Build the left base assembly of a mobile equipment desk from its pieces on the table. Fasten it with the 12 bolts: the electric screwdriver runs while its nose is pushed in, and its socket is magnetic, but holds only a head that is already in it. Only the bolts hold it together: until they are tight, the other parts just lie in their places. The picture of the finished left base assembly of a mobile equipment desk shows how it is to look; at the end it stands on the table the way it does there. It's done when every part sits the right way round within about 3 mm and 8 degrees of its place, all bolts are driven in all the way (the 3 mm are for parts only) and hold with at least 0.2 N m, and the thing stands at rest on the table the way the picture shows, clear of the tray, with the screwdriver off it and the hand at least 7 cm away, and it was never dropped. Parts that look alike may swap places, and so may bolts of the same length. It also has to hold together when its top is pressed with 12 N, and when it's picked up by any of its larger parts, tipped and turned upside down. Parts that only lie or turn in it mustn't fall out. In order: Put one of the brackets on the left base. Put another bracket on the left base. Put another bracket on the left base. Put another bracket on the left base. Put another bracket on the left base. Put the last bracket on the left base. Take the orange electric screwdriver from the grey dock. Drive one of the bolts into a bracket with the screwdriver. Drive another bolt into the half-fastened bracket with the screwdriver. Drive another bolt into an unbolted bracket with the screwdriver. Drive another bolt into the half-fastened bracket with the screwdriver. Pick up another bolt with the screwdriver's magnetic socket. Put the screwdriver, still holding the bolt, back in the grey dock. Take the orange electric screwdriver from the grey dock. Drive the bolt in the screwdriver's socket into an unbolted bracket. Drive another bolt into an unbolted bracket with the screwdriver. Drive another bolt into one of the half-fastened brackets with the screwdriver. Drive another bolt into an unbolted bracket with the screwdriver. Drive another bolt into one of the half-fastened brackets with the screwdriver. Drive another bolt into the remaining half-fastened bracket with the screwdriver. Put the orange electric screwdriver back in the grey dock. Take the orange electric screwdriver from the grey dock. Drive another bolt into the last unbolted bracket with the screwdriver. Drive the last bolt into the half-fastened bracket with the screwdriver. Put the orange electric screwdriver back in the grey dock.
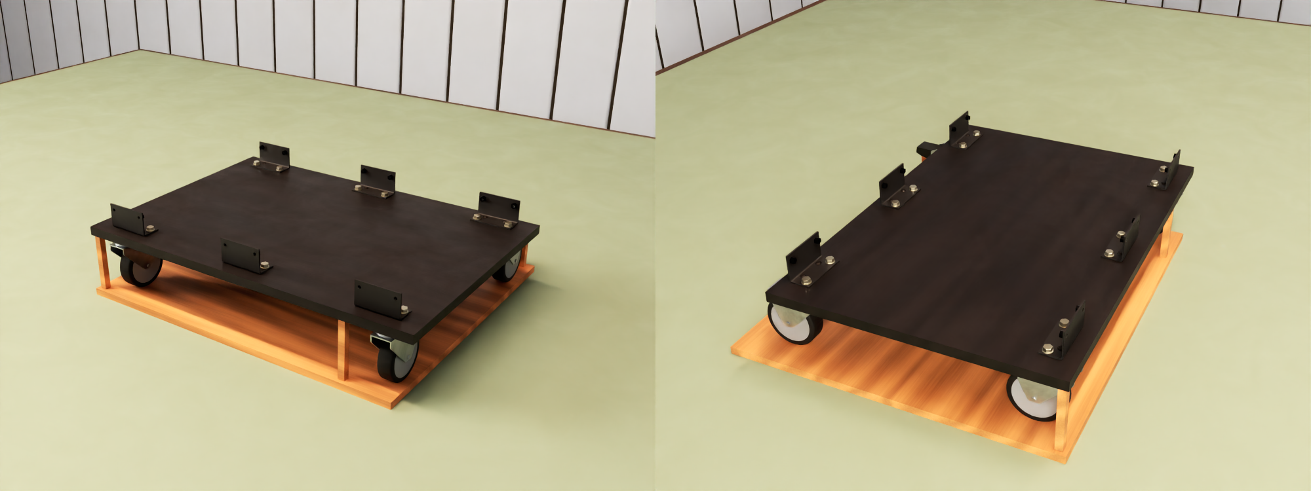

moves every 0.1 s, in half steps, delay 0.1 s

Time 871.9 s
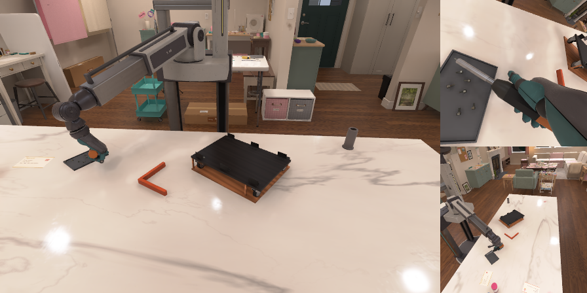C531 R375637443471592474584538539000t566596579i521540585m505532579r489531575l472538572e380574463

R498492490
hold
hold
hold
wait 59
R506490499
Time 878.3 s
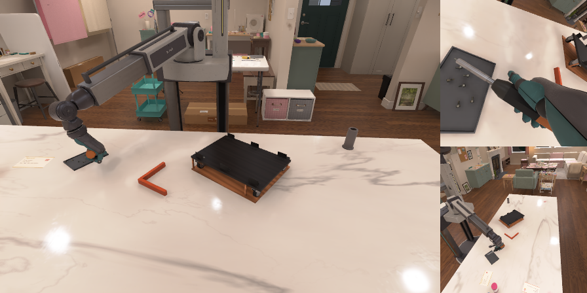C531 R375636440471592474584538539000t566596579i521540585m505532579r489531575l472538572e379573461

R513480495
R522460489495506497500
R530436479488514492500
R538420471482522492500
R549418464477526491500
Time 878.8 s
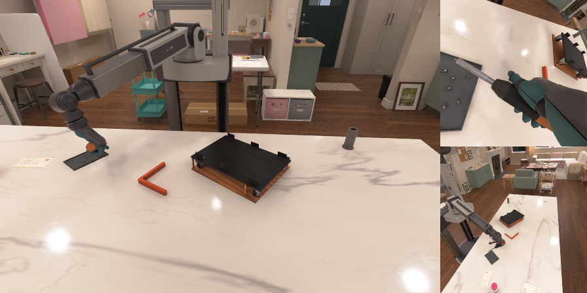C531 R380625437471591470588537530000t566596579i521540585m505532579r489531575l472538572e382565461

R558424464475526491500
R561432470475524491500
R564438473478522493500
R566444473478522495500
R568448472476522495500
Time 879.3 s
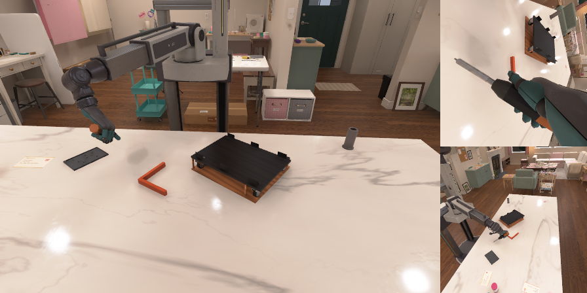C531 R398604427469585457594534498000t566596579i521540585m505532579r489531575l472538572e398549468

R571454478479520497500
R576460481479520499500
R578464480479520499500
R579466478479520499500
R580468480479518499500
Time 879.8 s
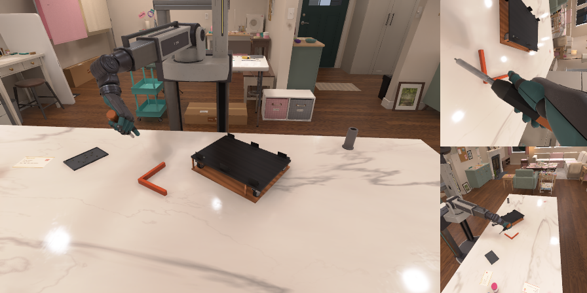C531 R416594421462577449592530476000t566596579i521540585m505532579r489531575l472538572e414544474

R580470482480518501500
R581474486480518502500
R583478487480518502500
R588480488480520502500
R590480488481520504500
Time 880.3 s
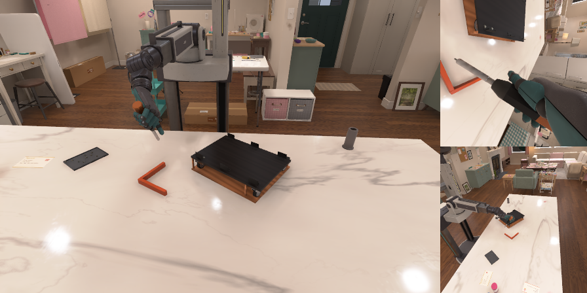C531 R438587417451566443586524454000t566596579i521540585m505532579r489531575l472538572e438543480

R590484490479520505500
R591488494479522507500
R591490496479522507500
R592492498479522509500
R594496499477524509500
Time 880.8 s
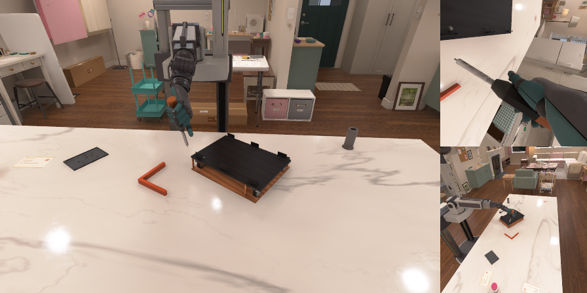C531 R462583415436552443573518434000t566596579i521540585m505532579r489531574l472538572e466546484

R593500501478524511500
R590504500478526513500
R580508500478526513500
R568510503478522513500
R550510503486516509500
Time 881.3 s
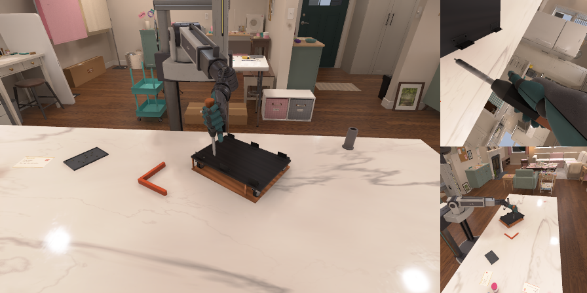C531 R486583415419532451554509416000t566596579i521540585m505532579r489531574l472538572e498555485

R533510501493510504500
R520510499
R510506498
hold
hold
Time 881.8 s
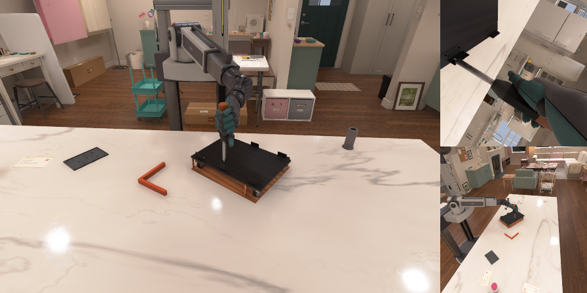C531 R493586416415527455548506413000t566596579i521540585m505532579r489531574l472538572e510562484

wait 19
R498500498
R495504497
R493506497
R495508497
R498508498
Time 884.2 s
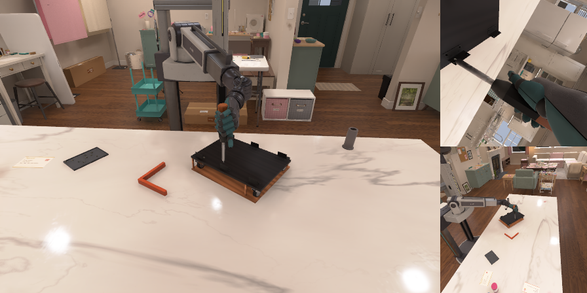C531 R492586415415527455548506413000t566596579i521540585m505532579r489531574l472538572e509562484

R500506498
R500506498
R498508498
R498510498
R498510498
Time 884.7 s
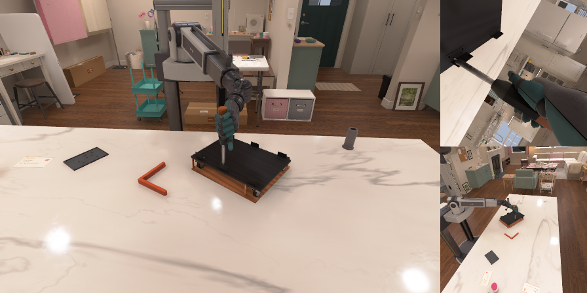C531 R492589415415527455548506413000t566596579i521540585m505532579r489531574l472538572e509564483

R498508498
R496508501
R497508503
R499506504
R501506504
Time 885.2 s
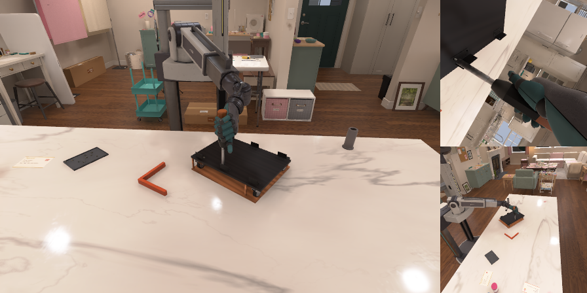C531 R492591415415527455548506413000t565596579i521540585m505532579r489531574l472538572e509566484

R500504498
R496500493
R494498491
R499500494
R502500498
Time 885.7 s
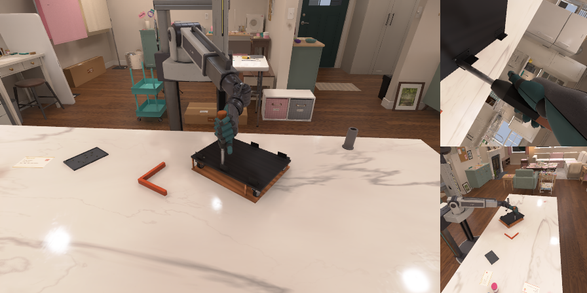C531 R492592415415527455548506413000t566595579i521540585m505532579r489531574l472538572e509567483

R502498502
R501498506
R497498507
R493498506
R492498500
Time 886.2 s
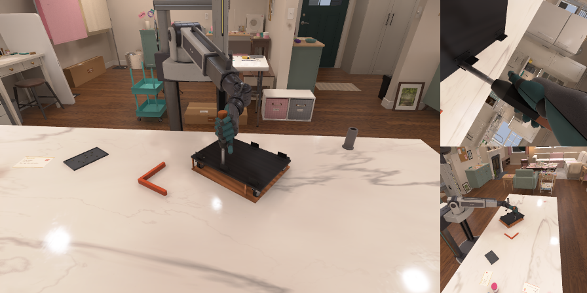C531 R492592416415527455549507413000t566596579i521540585m505532579r489531574l472538572e509567484

R494498493
R495498489
R502498489
R505498495
R504498501
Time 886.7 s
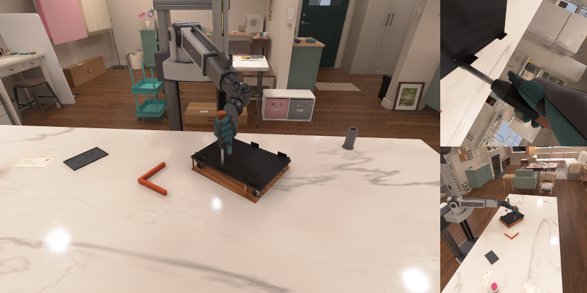C531 R492592414415527455548507413000t566595579i521540585m505532579r489531574l472538572e509567482

R501498506
R497500507
R497500503
R497500497
R497502495
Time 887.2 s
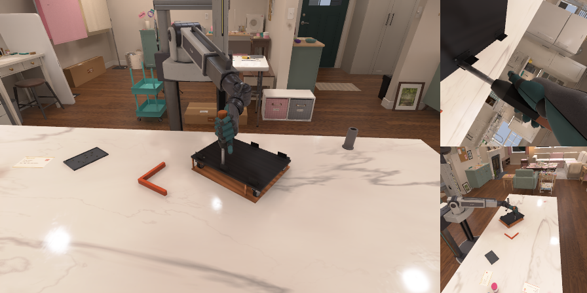C531 R492592415415527455549507413000t566595579i521540585m505532579r489531574l472538572e509567484

R497504497
R498504500
R498504500
R498508500
R500510500
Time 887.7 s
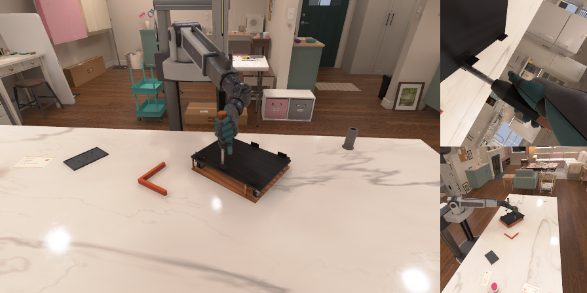C531 R492592415415527455549507413000t566596579i521540585m505532579r489531574l472538572e509567483

hold
R498508498
hold
hold
R498506498
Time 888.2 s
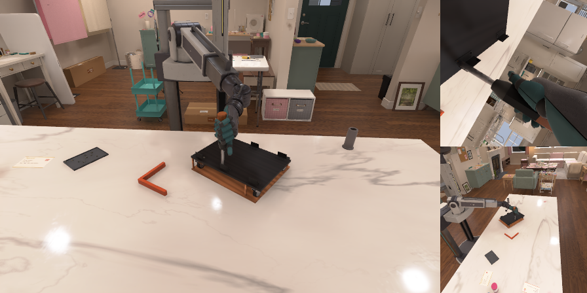C531 R492593415415527455549506413000t565596579i521540585m505532579r489531574l472538572e509568483

hold
hold
hold
R498508498
hold
